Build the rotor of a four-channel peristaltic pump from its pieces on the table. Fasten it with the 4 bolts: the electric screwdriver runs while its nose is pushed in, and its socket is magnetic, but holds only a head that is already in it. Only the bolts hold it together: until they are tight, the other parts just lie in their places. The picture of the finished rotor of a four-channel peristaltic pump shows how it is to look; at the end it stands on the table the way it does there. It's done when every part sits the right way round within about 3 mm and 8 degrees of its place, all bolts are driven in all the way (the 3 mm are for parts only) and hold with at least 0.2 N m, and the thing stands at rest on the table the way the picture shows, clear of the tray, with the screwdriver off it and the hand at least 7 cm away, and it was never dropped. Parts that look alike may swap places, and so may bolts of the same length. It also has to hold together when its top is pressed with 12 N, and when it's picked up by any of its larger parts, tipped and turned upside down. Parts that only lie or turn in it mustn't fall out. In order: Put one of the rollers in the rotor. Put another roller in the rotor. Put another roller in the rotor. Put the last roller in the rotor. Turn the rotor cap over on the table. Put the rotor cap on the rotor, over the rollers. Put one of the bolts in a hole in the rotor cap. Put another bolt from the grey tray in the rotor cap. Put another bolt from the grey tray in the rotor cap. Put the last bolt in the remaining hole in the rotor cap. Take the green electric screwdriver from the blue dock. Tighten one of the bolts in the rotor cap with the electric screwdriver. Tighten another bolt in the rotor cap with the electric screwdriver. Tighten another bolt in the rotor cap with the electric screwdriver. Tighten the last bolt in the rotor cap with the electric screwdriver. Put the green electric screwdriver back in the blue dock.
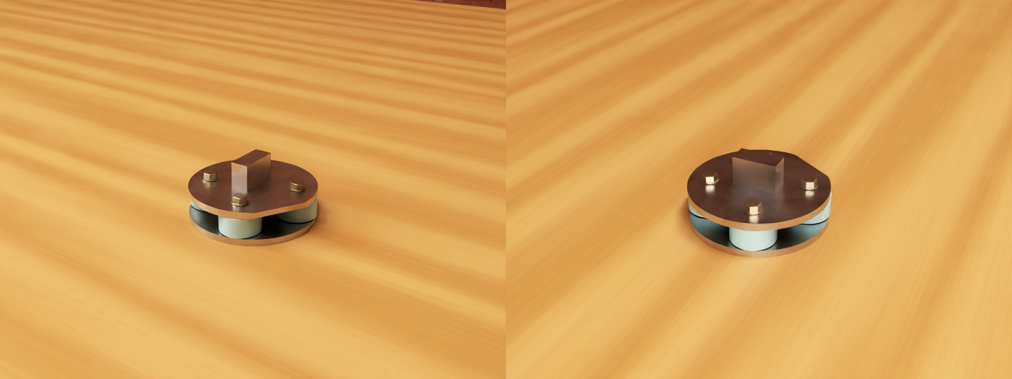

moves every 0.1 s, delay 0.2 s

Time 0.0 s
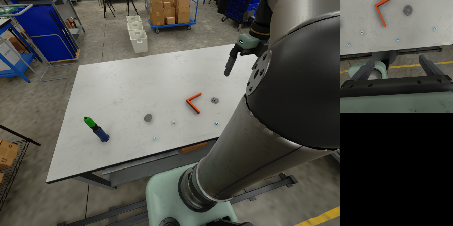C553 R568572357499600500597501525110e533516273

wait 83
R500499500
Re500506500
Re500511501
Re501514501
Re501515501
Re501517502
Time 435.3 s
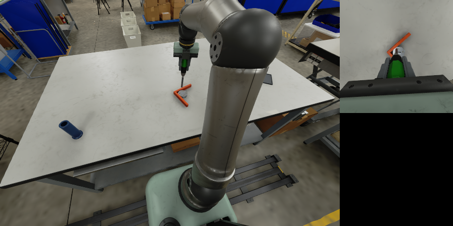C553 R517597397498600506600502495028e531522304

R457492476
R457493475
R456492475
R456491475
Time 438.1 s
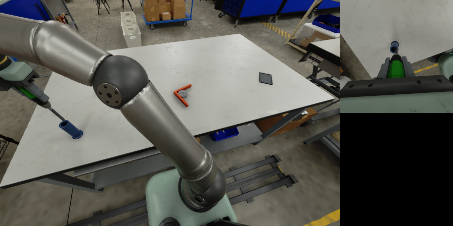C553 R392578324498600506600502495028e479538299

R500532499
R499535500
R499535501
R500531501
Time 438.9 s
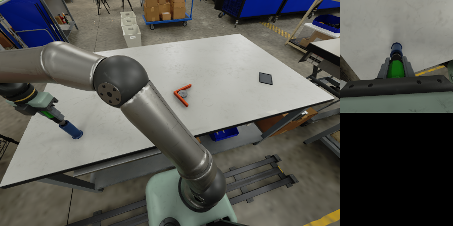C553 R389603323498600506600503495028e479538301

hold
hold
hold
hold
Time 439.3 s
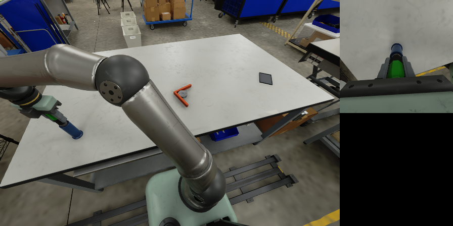C553 R389606323498600506600503495028e479538302

hold
R501500500500500500521
hold
R500500500
hold
R500497499
R500492499498500500500
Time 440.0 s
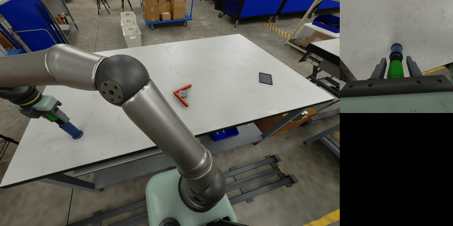C553 R389606323498600506600503495049e480538302

R500486499497500500500
R500481499497500500500
R501475499497500500500
R501472500497500500500
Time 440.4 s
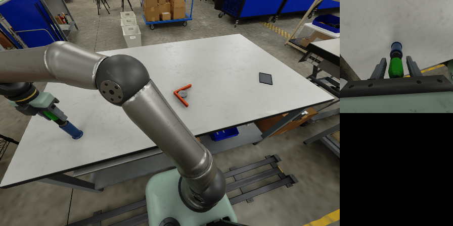C553 R390602323498600503600503495049e480538302

R500469500
R499468499
R499470499
R499475500
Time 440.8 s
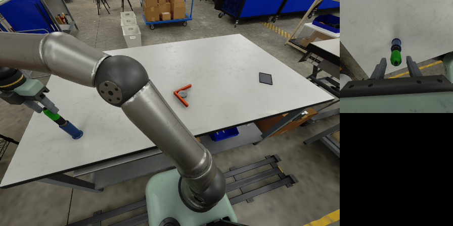C553 R390589323497600500600503495049e479539302

R499484500
R500494500
hold
R500500500
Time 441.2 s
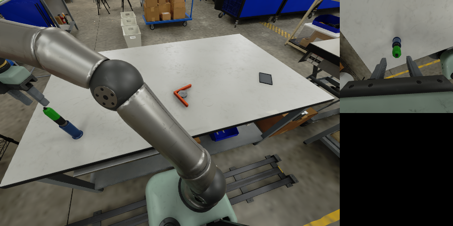C553 R389579323497600500600503495049e476540300

hold
hold
hold
hold
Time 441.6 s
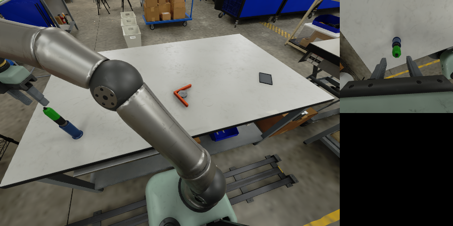C553 R389579323497600500600503495049e476540300

hold
hold
hold
hold
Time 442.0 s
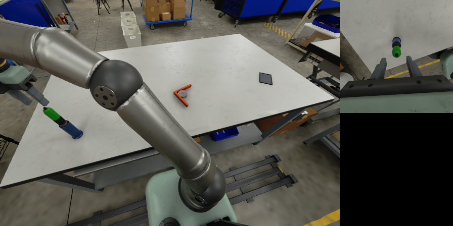C553 R389579323497600500600503495049e476540300

done
